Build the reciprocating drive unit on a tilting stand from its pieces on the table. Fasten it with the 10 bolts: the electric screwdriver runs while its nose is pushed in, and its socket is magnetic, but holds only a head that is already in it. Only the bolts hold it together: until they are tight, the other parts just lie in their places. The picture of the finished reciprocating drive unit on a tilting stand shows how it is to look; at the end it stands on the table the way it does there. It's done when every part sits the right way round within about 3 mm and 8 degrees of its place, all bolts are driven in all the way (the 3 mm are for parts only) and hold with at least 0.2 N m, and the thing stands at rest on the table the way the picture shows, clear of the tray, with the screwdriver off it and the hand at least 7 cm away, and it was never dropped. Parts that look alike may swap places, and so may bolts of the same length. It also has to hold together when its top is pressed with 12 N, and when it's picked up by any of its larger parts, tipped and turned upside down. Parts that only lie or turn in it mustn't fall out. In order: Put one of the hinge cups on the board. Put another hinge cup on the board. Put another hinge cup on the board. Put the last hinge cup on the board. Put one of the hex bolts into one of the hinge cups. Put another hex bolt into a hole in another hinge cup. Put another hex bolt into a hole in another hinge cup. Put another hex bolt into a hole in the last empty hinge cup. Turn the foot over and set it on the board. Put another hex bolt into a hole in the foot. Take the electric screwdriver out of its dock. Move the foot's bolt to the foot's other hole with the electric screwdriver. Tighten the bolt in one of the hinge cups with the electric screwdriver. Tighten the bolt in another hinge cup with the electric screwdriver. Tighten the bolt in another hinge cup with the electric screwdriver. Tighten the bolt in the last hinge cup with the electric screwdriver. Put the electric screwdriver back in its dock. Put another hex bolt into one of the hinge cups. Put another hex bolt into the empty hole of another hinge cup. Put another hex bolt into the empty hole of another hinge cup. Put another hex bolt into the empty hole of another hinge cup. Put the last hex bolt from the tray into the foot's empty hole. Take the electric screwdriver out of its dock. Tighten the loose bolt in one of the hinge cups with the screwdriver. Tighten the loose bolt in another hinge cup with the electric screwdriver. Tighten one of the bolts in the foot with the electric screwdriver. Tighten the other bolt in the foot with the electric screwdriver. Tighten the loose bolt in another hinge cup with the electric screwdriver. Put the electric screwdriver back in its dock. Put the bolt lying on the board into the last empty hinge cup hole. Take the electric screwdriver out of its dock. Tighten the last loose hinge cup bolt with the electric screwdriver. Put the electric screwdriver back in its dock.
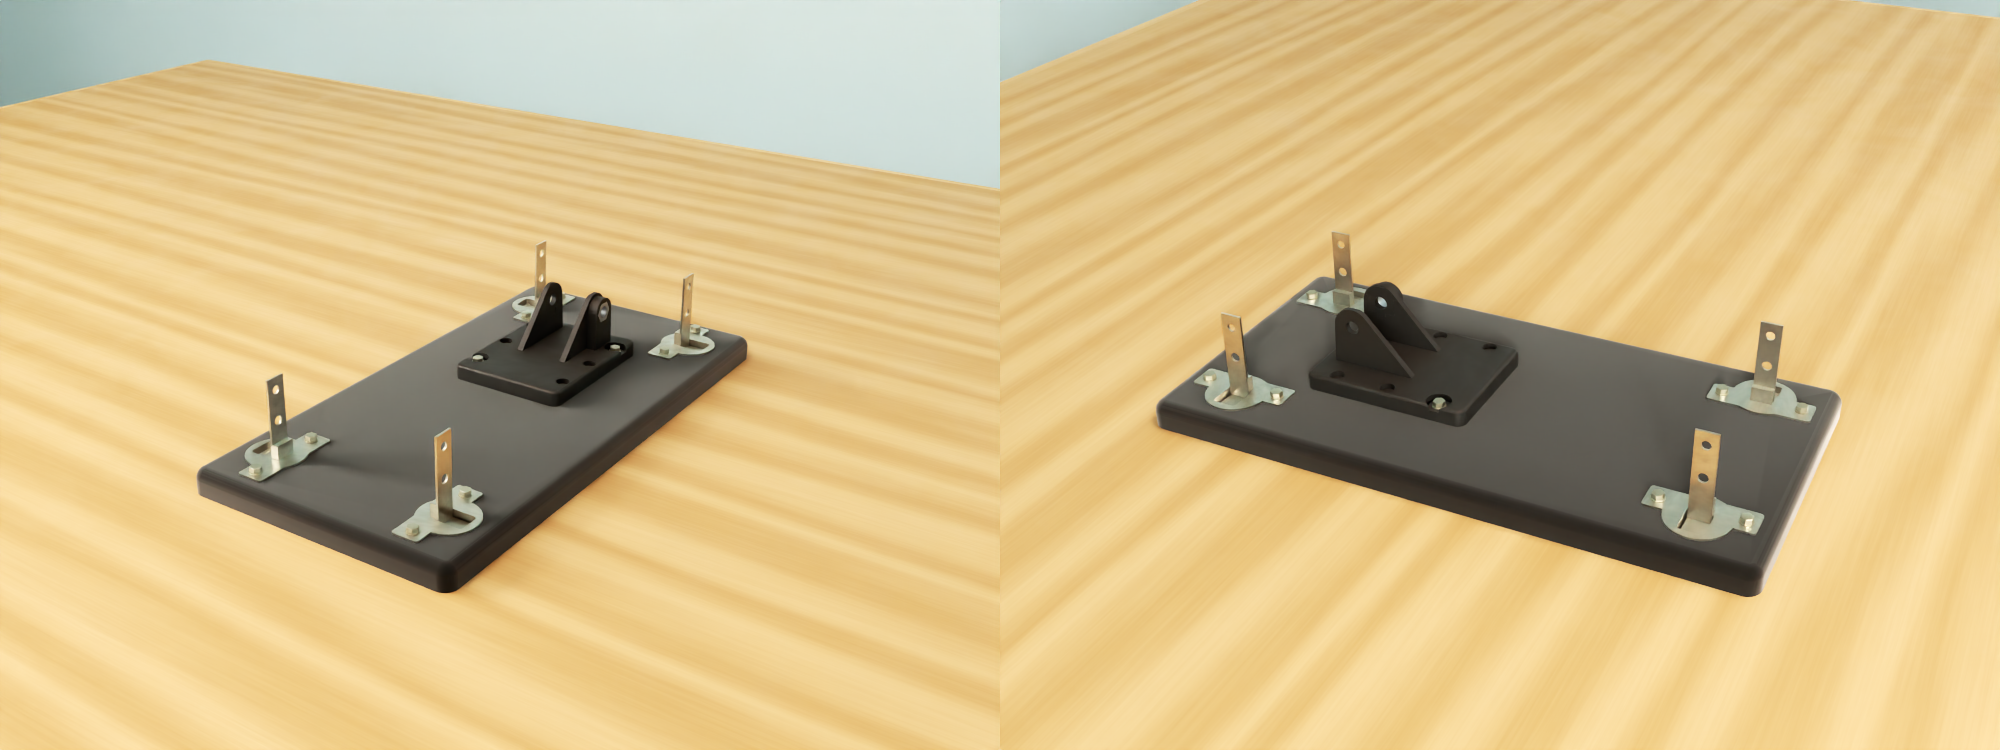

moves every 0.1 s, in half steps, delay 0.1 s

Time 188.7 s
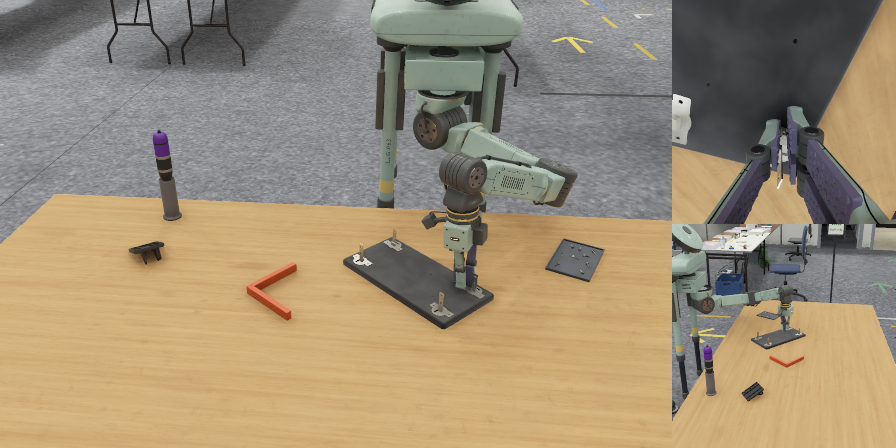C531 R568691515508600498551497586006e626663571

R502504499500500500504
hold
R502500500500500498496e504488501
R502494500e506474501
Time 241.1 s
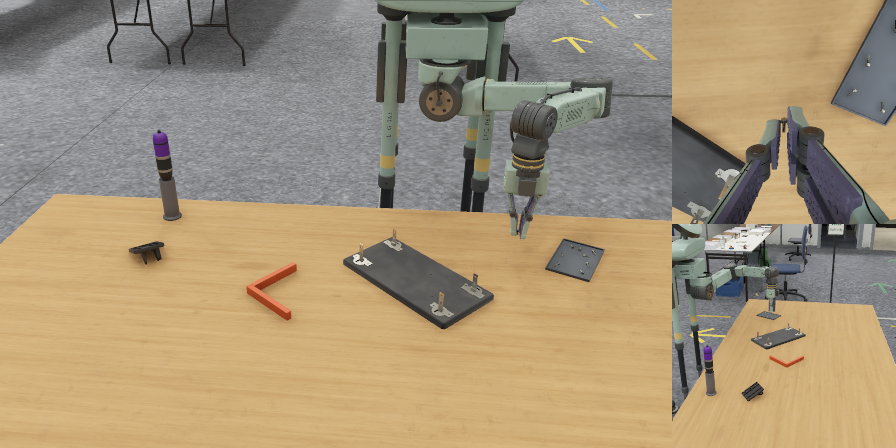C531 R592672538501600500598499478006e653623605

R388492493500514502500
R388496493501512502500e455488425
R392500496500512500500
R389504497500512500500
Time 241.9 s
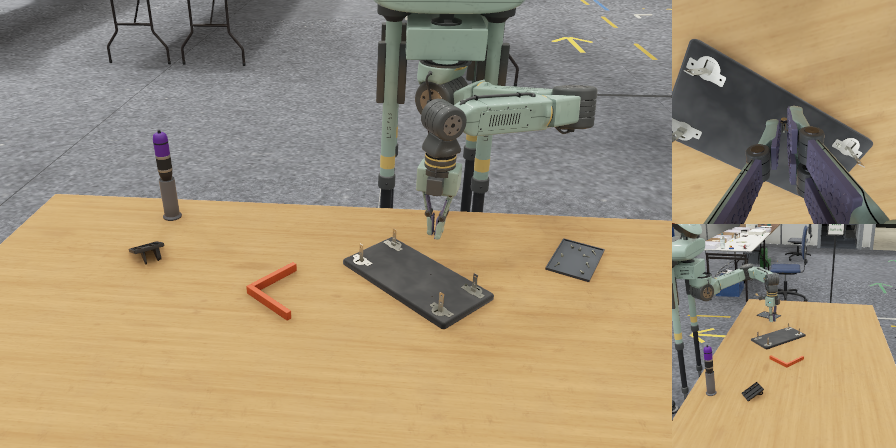C531 R546671537500600501592500461006e630619576

R390496496500512502500
R390498496500512500500
R391500498498512500500e412494449
R389504499498514501500
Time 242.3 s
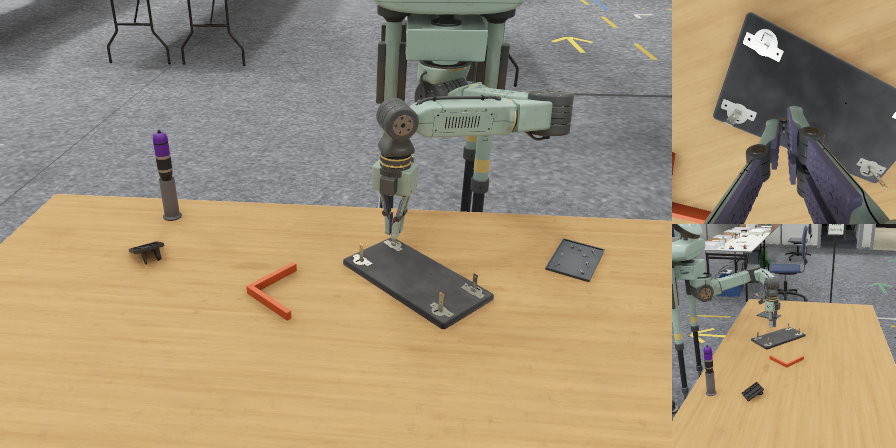C531 R527671536501600501589500454006e612618564

R387510499500514502500
R390518496500512502500e404506464
R390526494500512502500
R391528492498512501500
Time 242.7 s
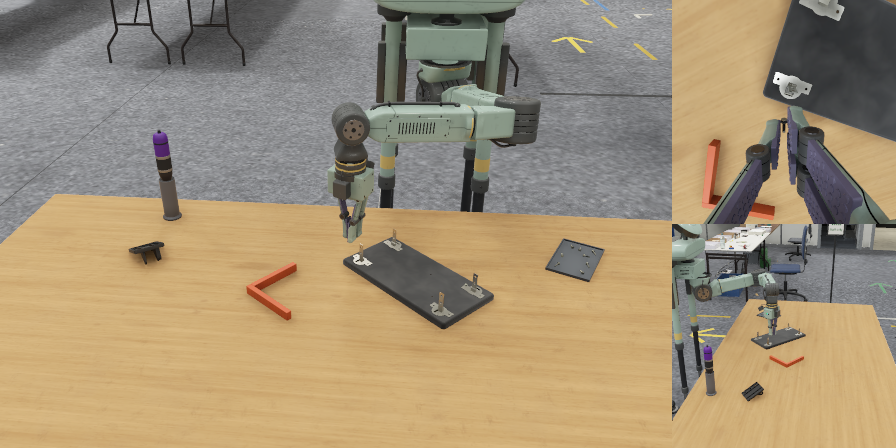C531 R501675536501600501584500445006e591619556

R395532493498512501500e400516481
R393530490498512501500
R401532490500512502500
R414534491500512502500
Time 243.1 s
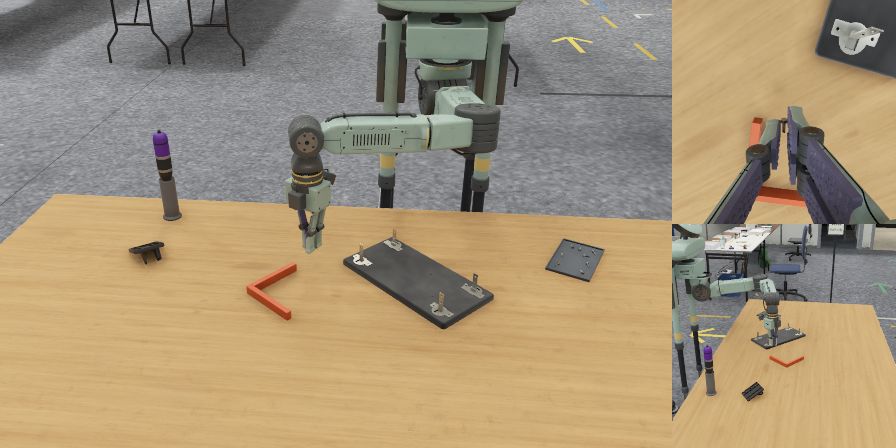C531 R480681534501600501579500438006e570623554

R442536494e444516501
R466534498498504501500
R488526497
R497516497
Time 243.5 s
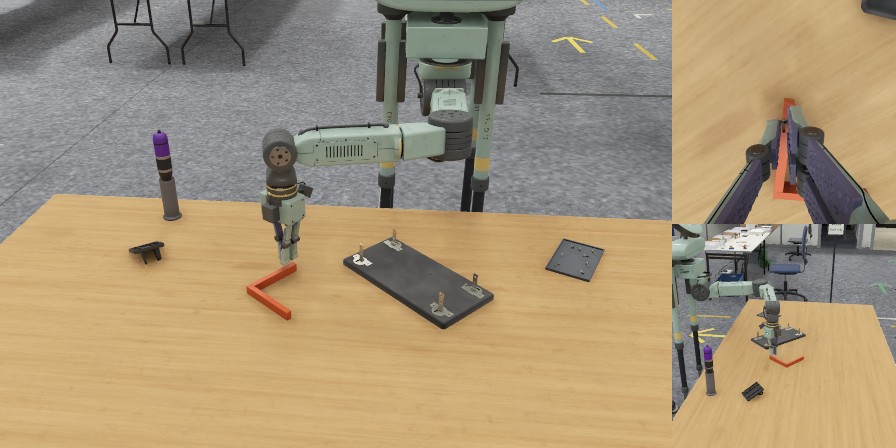C531 R473687534500600500577500436006e561626554

R500506500
R500502500
hold
hold
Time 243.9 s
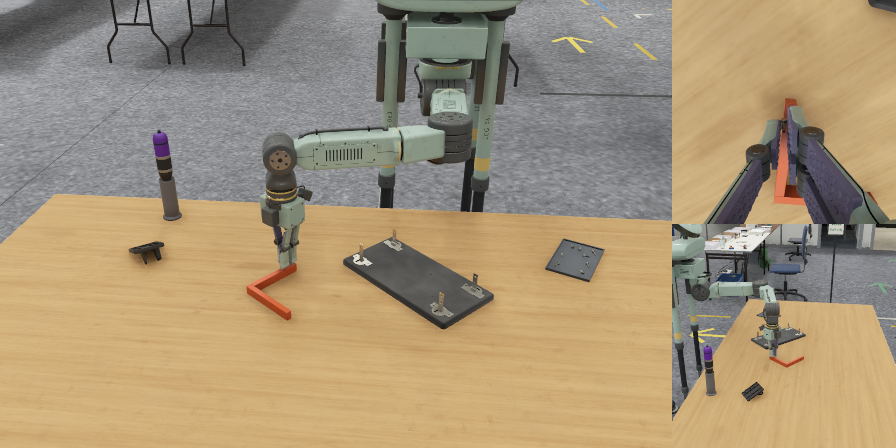C531 R473688534500600500577500436006e562627554

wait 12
R502504500500498500500
R502506499500496500500
R502508499500496500500
R502508500500496500500
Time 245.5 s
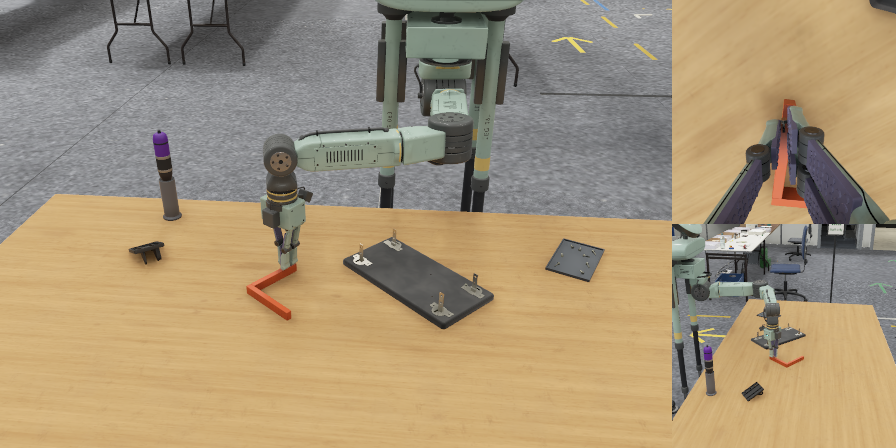C531 R473689534500600500578500438006e562627554

hold
R500502500
hold
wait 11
R500502500500500500514
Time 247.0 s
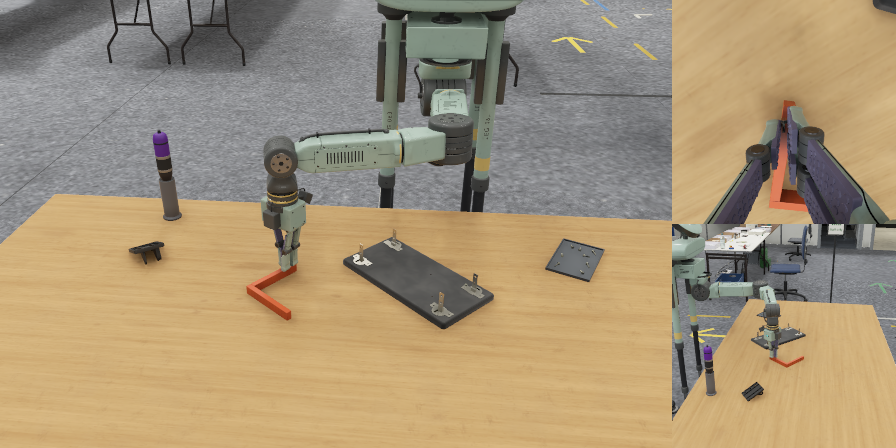C531 R474689534500600500579500438006e562627554

R500502500500500500506
hold
hold
hold
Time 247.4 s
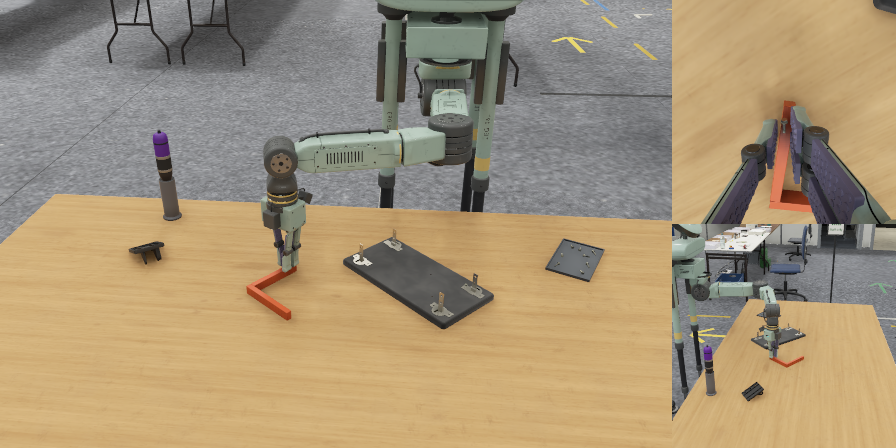C531 R474689534500600500579500438012e562628554

R500498500
R499494498
R498484500
R500472500500502500500
R501468502497512503500
R501474502492526506500e518482500
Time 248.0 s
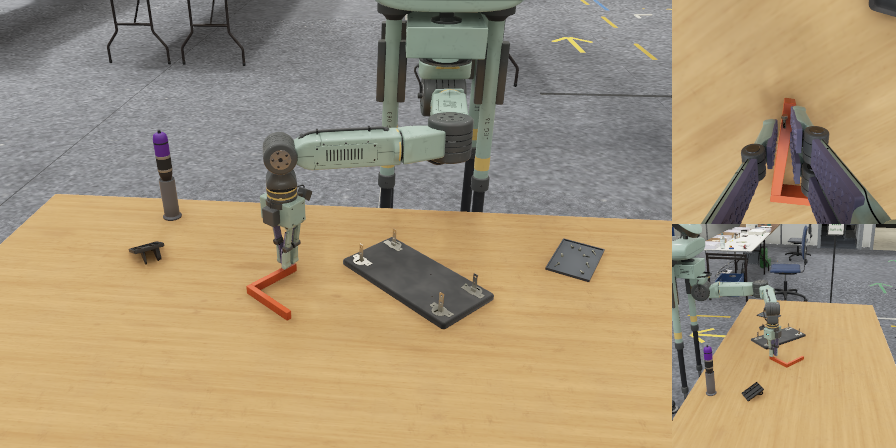C531 R474685534500600500578500437012e562626554

R501486504485542509500
R503496505479554509500
R505500503475560510500
R505502505473562508500e547494501
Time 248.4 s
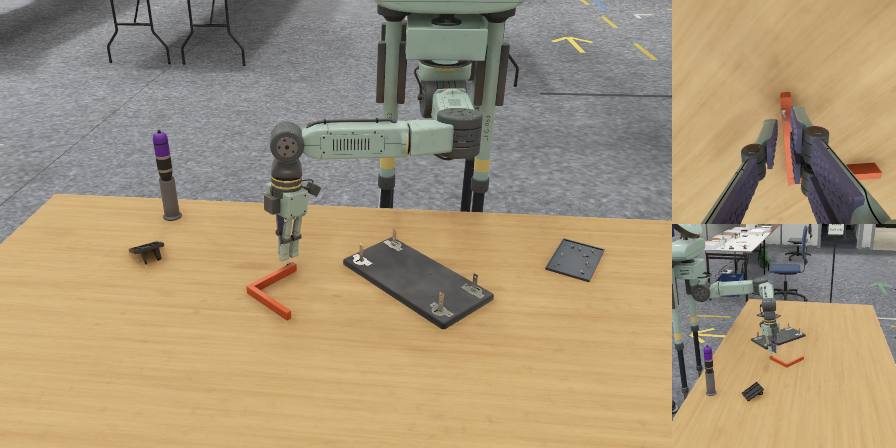C531 R474683535492599490555496417012e570624553

R505502505472562505500
R505502505470560503500
R505502505469558501500e538494503
R505504505467560500500
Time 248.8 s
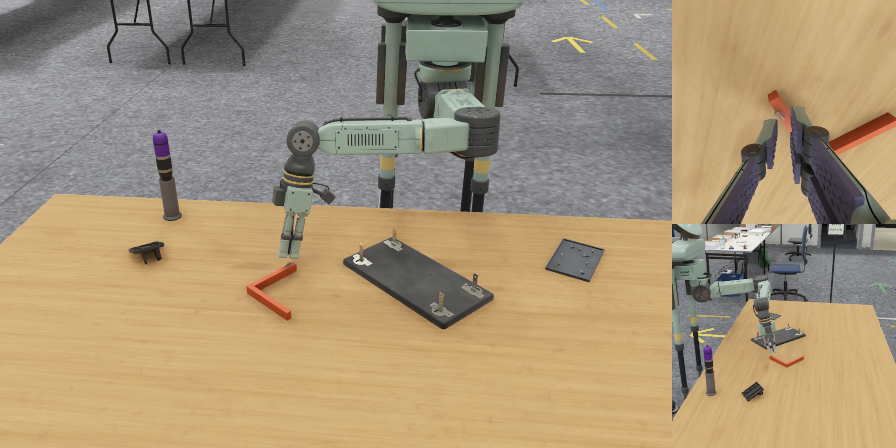C531 R475683536481595476516479404012e578623554

R503502505466558498500
R505502505464556495500e532486506
R504502507463554493500
R504504507461554490500
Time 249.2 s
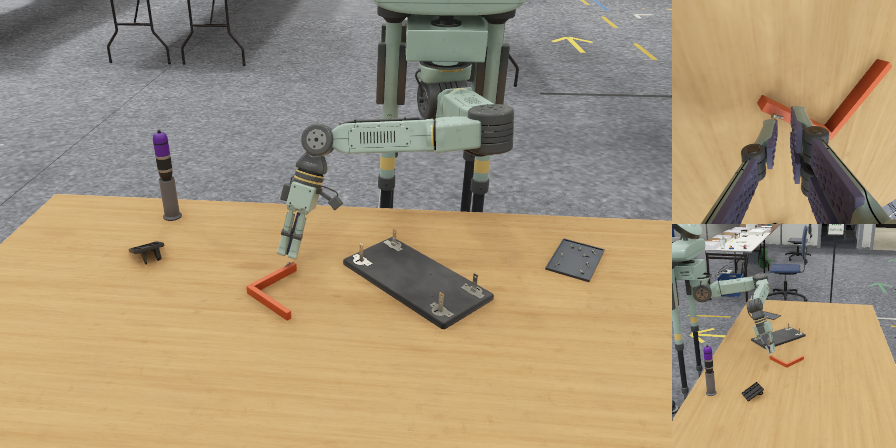C531 R476684537470588462477455414012e585621555

R505504505459552490500e523480508
R503502503458550488500
R505502503456548485500
R505502505454546485500
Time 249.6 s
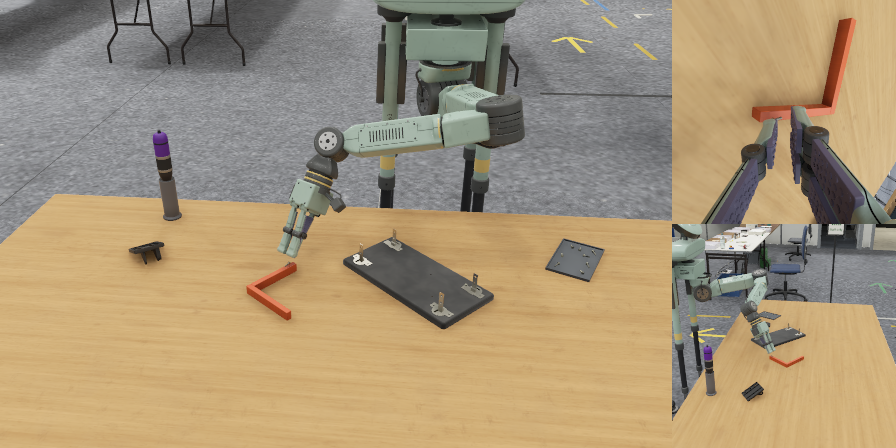C531 R477684538460577451446437445012e589616556

R505502505454544485500
R505502505451544482500
R505502503449540479500e497474505
R505502503450538477500
